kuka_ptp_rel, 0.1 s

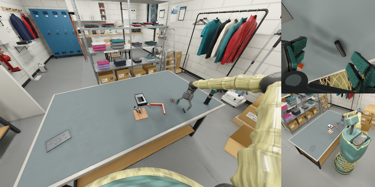R joints 115 55 30 80 -39 -71 -128, 710 -518 38, -27 38 -88, -81 -58 -1, 99. Torso joints 608. Base. Head -9 38. Camera 136 -15 709, 78 -12 -62, -15 -99 0

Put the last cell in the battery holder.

PTP_REL {A1 0.08, A2 0.10, A3 -0.03, A4 0.04, A5 -0.01, A6 -0.07, A7 -0.04}
GRIP(102.4)
